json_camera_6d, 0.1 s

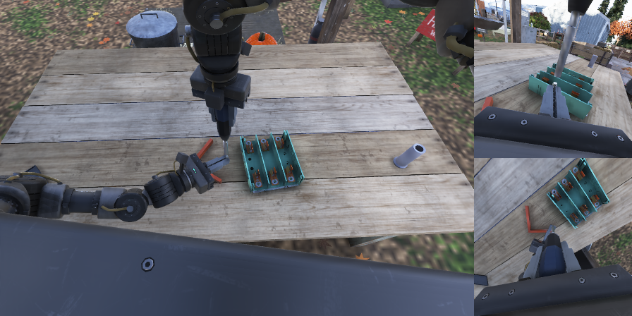R -32 -95 513, 0 50 87, 95 28 -16, 33. L -39 7 681, 81 -40 44, 57 71 -41, 3. Base. Head 7 60. Camera 693, 0 -50 -87
{"right": {"position": [-0.032, -0.095, 0.513], "rotation": [0.325, -0.820, 0.472, 0.946, 0.282, -0.161], "gripper": 0.033}, "left": {"position": [-0.039, 0.007, 0.681], "rotation": [0.149, -0.577, -0.803, 0.573, 0.712, -0.406], "gripper": 0.003}, "base": [0.000, 0.000, 0.000], "head": [0.122, 1.049]}

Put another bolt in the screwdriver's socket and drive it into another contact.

{"right": {"position": [-0.031, -0.090, 0.523], "rotation": [0.325, -0.819, 0.473, 0.946, 0.283, -0.160], "gripper": 0.000}, "left": {"position": [-0.039, 0.007, 0.681], "rotation": [0.149, -0.577, -0.803, 0.573, 0.712, -0.405], "gripper": 0.000}, "base": [0.000, 0.000, 0.000], "head": [0.122, 1.049]}
